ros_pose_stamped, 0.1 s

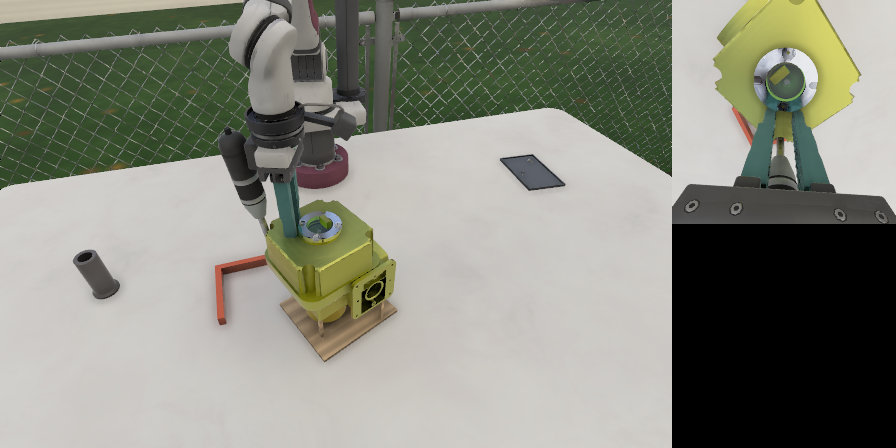R 444 -107 207, 0 1 -100, 93 -36 0, 18. Camera 866 -125 561, -74 15 -65, 22 97 -4
pose: {position: {x: 0.4444, y: -0.1074, z: 0.2072}, orientation: {x: -0.824, y: -0.567, z: -0.003, w: 0.002}}
gripper: {position: 0.0180}

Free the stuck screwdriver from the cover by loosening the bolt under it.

pose: {position: {x: 0.4448, y: -0.1057, z: 0.1982}, orientation: {x: -0.825, y: -0.565, z: -0.017, w: 0.014}}
gripper: {position: 0.0178}
